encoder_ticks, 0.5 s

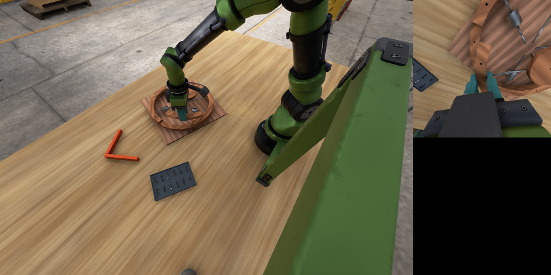R joints -52 24 -29 111 0 57 -36, 342 182 89, 0 0 -100, 58 -81 0, 23. Camera 23 444 534, 34 -44 -83, -79 -61 0
1452,2317,1717,3312,2048,2694,1642,23

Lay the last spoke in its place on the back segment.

1441,2389,1739,3227,2071,2707,1699,0
